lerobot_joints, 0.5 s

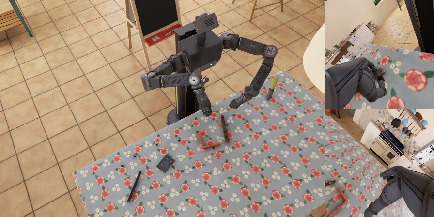R joints 126 62 -98 111 -94 82 -132, 504 -261 1197, 0 0 -100, 100 0 0, 81, tips 13 -10 103, 18 89 104, 3 89 105, -11 90 102, -24 88 86. L joints 89 43 -121 106 124 -38 -73, 396 91 842, -1 -3 -100, 32 95 -3, 4, tips 15 -27 90, 15 -49 91, 6 -38 53, -9 -36 47, -18 -35 43. Torso joints 727. Base. Camera 1293 -874 2513, -55 24 -80, 47 88 -6
{"right_j1.pos": 126.1, "right_j2.pos": 62.5, "right_j3.pos": -98.3, "right_j4.pos": 110.5, "right_j5.pos": -93.6, "right_j6.pos": 81.6, "right_j7.pos": -131.7, "right_grip.pos": 100, "right_thumb_x.pos": 12.5, "right_thumb_y.pos": -10.3, "right_thumb_z.pos": 103.3, "right_index_x.pos": 17.8, "right_index_y.pos": 89.0, "right_index_z.pos": 104.3, "right_middle_x.pos": 3.3, "right_middle_y.pos": 89.5, "right_middle_z.pos": 105.3, "right_ring_x.pos": -10.6, "right_ring_y.pos": 89.9, "right_ring_z.pos": 102.2, "right_little_x.pos": -23.7, "right_little_y.pos": 87.8, "right_little_z.pos": 85.8, "left_j1.pos": 89.1, "left_j2.pos": 42.8, "left_j3.pos": -121.2, "left_j4.pos": 105.8, "left_j5.pos": 123.8, "left_j6.pos": -37.6, "left_j7.pos": -73.1, "left_grip.pos": 5, "left_thumb_x.pos": 14.5, "left_thumb_y.pos": -26.7, "left_thumb_z.pos": 90.2, "left_index_x.pos": 15.2, "left_index_y.pos": -49.4, "left_index_z.pos": 91.4, "left_middle_x.pos": 5.5, "left_middle_y.pos": -37.6, "left_middle_z.pos": 52.6, "left_ring_x.pos": -8.9, "left_ring_y.pos": -35.7, "left_ring_z.pos": 46.8, "left_little_x.pos": -18.2, "left_little_y.pos": -34.8, "left_little_z.pos": 42.8, "t1.pos": 726.6, "forward.pos": 0.0, "left.pos": 0.0, "turn_left.pos": 0.0}

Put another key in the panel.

{"right_j1.pos": 126.1, "right_j2.pos": 62.5, "right_j3.pos": -98.3, "right_j4.pos": 110.6, "right_j5.pos": -93.6, "right_j6.pos": 81.5, "right_j7.pos": -131.7, "right_grip.pos": 100, "right_thumb_x.pos": 12.5, "right_thumb_y.pos": -10.3, "right_thumb_z.pos": 103.3, "right_index_x.pos": 17.8, "right_index_y.pos": 89.0, "right_index_z.pos": 104.3, "right_middle_x.pos": 3.3, "right_middle_y.pos": 89.5, "right_middle_z.pos": 105.3, "right_ring_x.pos": -10.6, "right_ring_y.pos": 89.9, "right_ring_z.pos": 102.2, "right_little_x.pos": -23.7, "right_little_y.pos": 87.8, "right_little_z.pos": 85.8, "left_j1.pos": 96.2, "left_j2.pos": 35.7, "left_j3.pos": -132.2, "left_j4.pos": 108.9, "left_j5.pos": 113.4, "left_j6.pos": -16.1, "left_j7.pos": -41.8, "left_grip.pos": 0, "left_thumb_x.pos": 15.0, "left_thumb_y.pos": -31.5, "left_thumb_z.pos": 88.3, "left_index_x.pos": 16.0, "left_index_y.pos": -45.3, "left_index_z.pos": 89.4, "left_middle_x.pos": 5.5, "left_middle_y.pos": -37.1, "left_middle_z.pos": 53.0, "left_ring_x.pos": -8.6, "left_ring_y.pos": -35.6, "left_ring_z.pos": 46.8, "left_little_x.pos": -17.9, "left_little_y.pos": -34.8, "left_little_z.pos": 42.8, "t1.pos": 726.6, "forward.pos": 0.0, "left.pos": 0.0, "turn_left.pos": 0.0}
